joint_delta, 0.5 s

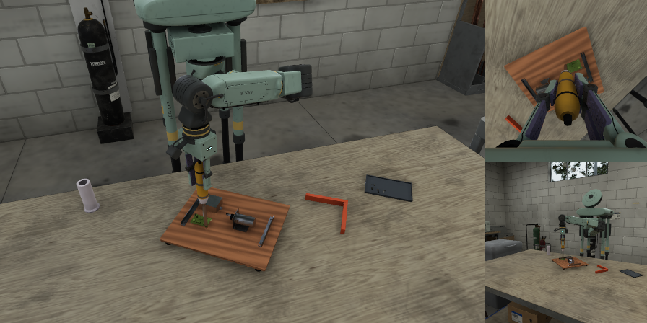R joints -42 105 74 106 69 101 -9, 658 -112 199, -3 0 -100, -87 -50 2, 29. Torso joints 606. Base. Camera 1392 -207 779, -78 22 -58, 28 96 -1

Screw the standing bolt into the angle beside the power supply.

R497499500504500499500471
